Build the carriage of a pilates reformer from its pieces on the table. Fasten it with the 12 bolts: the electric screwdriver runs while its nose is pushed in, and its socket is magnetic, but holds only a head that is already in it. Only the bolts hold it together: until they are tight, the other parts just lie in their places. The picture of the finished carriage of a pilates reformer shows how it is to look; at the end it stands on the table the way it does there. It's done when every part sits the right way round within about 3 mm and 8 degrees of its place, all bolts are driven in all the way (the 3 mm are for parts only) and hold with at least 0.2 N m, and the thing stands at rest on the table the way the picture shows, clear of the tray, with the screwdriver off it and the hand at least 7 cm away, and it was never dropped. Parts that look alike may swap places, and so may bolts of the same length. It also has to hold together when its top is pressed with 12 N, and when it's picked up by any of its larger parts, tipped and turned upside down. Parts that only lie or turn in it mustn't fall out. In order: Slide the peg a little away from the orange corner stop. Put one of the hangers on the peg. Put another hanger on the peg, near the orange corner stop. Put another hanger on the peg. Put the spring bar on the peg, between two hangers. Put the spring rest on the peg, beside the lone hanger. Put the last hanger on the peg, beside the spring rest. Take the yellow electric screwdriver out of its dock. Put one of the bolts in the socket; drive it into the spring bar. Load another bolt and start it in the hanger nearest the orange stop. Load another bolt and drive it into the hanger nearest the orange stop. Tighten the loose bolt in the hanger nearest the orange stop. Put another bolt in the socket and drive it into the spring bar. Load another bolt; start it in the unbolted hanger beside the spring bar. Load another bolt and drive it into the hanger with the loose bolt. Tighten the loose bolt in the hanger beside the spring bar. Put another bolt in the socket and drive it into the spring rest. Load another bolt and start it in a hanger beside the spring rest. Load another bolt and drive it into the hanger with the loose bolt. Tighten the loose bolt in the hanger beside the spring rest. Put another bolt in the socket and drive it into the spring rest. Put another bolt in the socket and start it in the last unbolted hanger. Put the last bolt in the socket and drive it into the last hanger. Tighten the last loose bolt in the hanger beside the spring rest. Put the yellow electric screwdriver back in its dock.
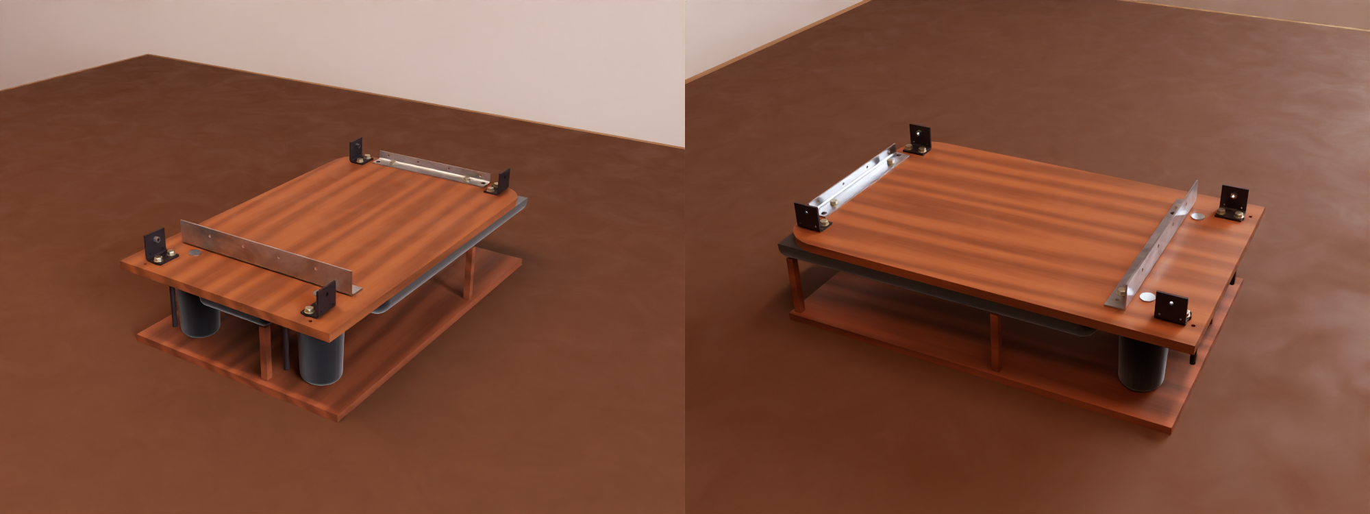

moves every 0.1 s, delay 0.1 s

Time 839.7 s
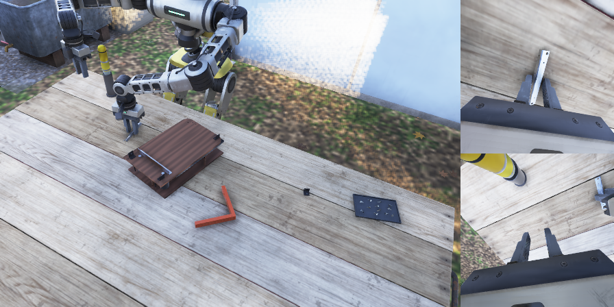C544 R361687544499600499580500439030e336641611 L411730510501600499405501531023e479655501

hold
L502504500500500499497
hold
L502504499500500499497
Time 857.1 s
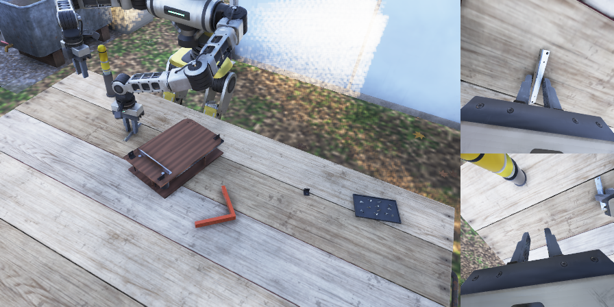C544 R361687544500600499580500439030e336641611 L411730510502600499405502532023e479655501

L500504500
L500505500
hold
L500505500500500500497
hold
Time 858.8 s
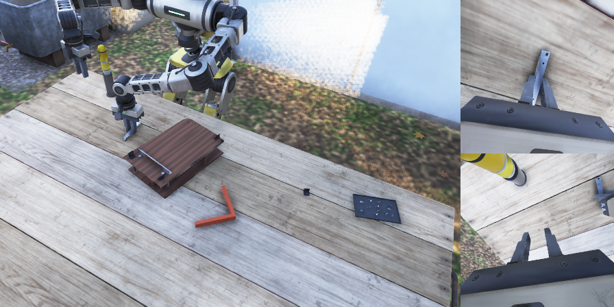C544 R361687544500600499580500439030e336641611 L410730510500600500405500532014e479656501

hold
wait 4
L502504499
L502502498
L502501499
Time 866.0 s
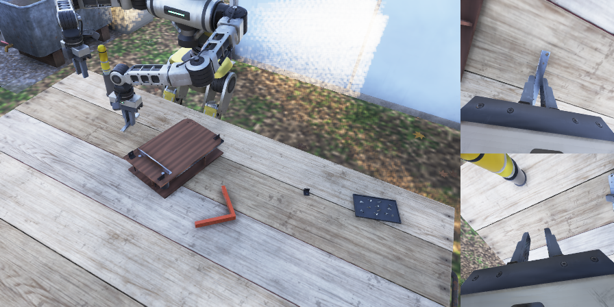C544 R361687544500600499580500439030e336641611 L411719510501600500405501532013e480650499

R501485501 L501467502
R501473500 L501456501
R500464499 L501455500
R499460498 L501468500500500499500
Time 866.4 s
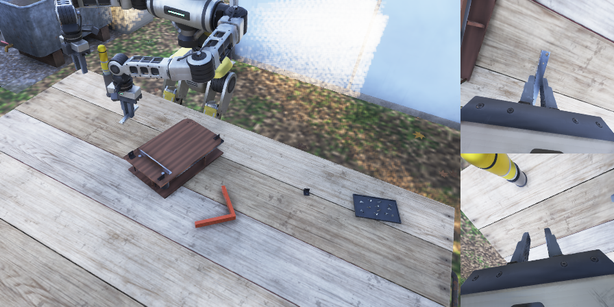C544 R361679544500600499580500439030e336638610 L411704510500600500405500532013e482641498

R499460499e501483493 L501487500
R500466500e501480495
R501475500e501481498 Le500502500
R500487500
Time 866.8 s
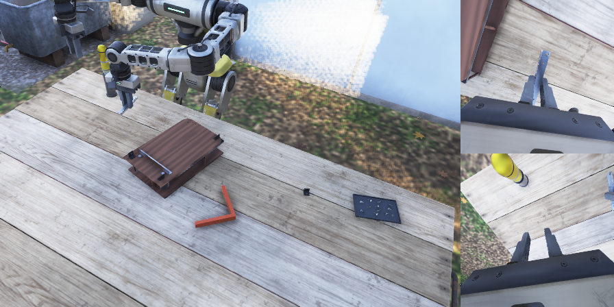C544 R361664543500600499579499439030e336632608 L411698510501600500405501532013e481637498

R499494500
hold
L500500500
hold
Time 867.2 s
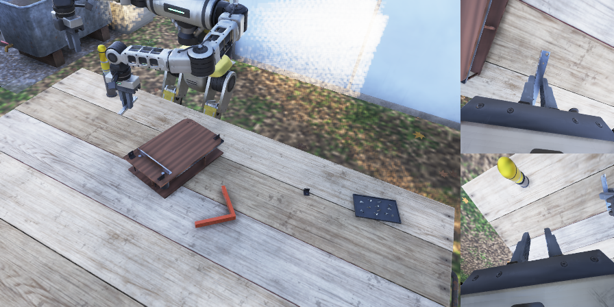C544 R361660543500600499579500439030e336629607 L411699510501600500405501532013e481639498

B499500500
B490500500
B476500500
B462500500
B458500500
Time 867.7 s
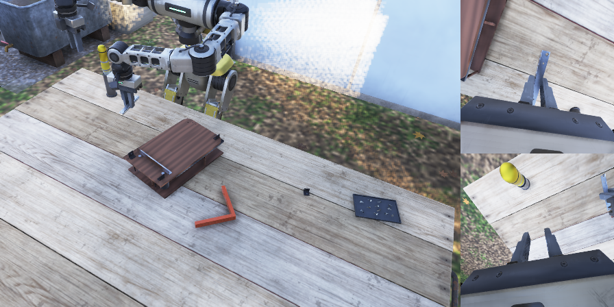C544 R364661549500600499579500439030e341629615 L414699516501600500405501532013e486639506

B464500500
B479500500
hold
hold
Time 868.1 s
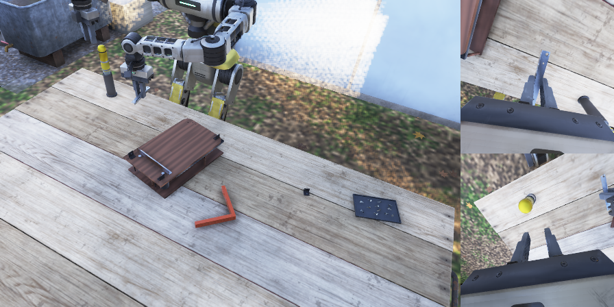C544 R371660561499600498579500439030e345629625 L421699528501600499405501532013e490639515

hold
hold
hold
hold
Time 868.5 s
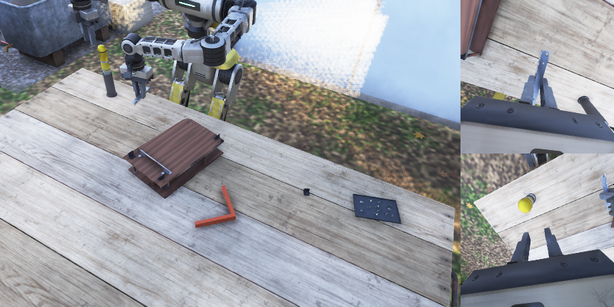C544 R370660560500600499579500439030e345629624 L420699527501600500405501532013e490639515

hold
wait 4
B500500502
R501500498500499500500 L502500499500499500500 B500500507
R503500494 L505500497 B500500515
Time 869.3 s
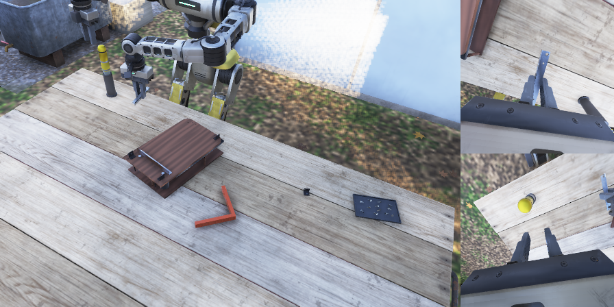C544 R370660560500600499580500440030e345629624 L421699527501600500405501531013e490639515

R506500491500498500500 L508500495500498500500 B500500522
R507500489500497500500 L510500494500497500500 B500500528
R507500490500497500500 L510500495500497500500 B500500534
R507500490500497500500 L510500496500497500500 B500500541
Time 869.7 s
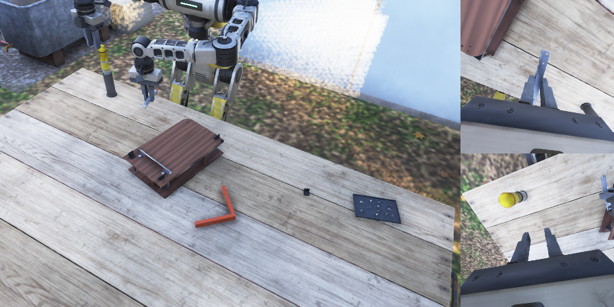C544 R379660547500600499587499451030e347629608 L433699521501600500402501519013e504639516

R507500490500497500500 L510500496500497500500 B500500547
R508500491500497500500 L510500496500497500500 B500500552
R508500493500497500500 L510500497500497500500 B500500557
R507500493500498500500 L509500498 B500500562
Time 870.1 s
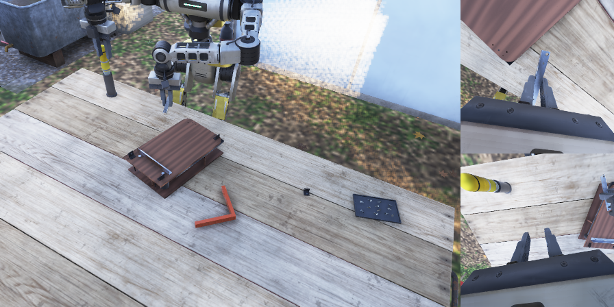C544 R396660530500600499595499469030e353629583 L454699515501600500400501499013e525639521

R508500493500498500500 L508500499501498500500 B500500567
R508500495499498500500 L508500499501498500500 B500500571
R507500496499498500500 L508500499500498500500 B500500574
R506500497500498500500 L506500500500498500500 B500500577
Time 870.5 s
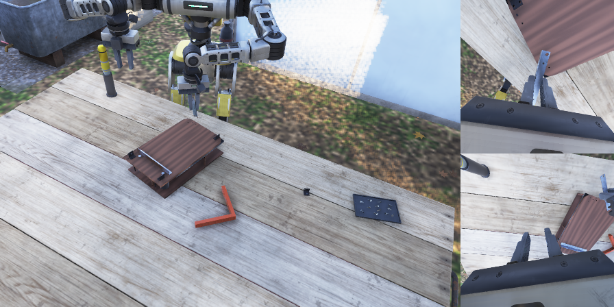C544 R421660513501600499600499493030e366629555 L480699513501600500403501474013e548639535

R505500497 L505500501500498499500 B500500579
R505500498500499500500 L505500501 B500500581
R504499499 L504499501500499500500 B500500583
R503499499499499500500 L503499501 B500500583
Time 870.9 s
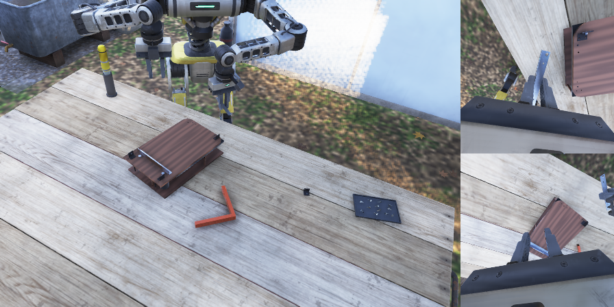C544 R451660503501600499598499520030e388629530 L509699519501600501414501449013e568639557

R502500499 L502500501 B500500583
B500500583
L500500500 B500500582
R499500501 L499500499 B500500580
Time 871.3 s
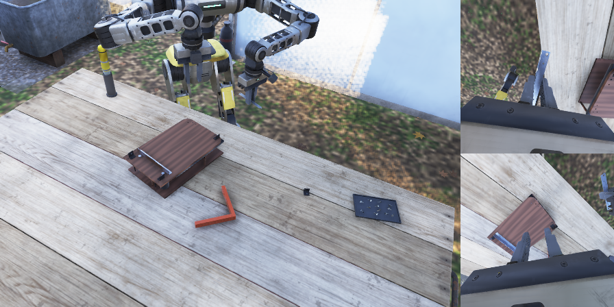C544 R482660501501600499590500544030e414629511 L534699531501600501429501429013e582639584

R497500500 L498500499 B500500578
R496500500 L498500498 B500500576
R496500500500501500500 L497500498500501500500 B500500573
R495500499500502500500 L496500497500502500500 B500500569
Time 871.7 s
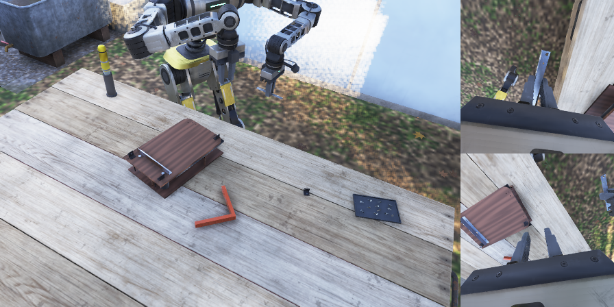C544 R508660506501600499577500563030e440629500 L552699547500600501447501415013e587639609

R493500498500502500500 L495500496 B500500564
R492500497500502500500 L495499495500502500500 B500500559
R492500497500502500500 L495499494500502500500 B500500555
R492500497500502500500 L496500493500502500500 B500500550
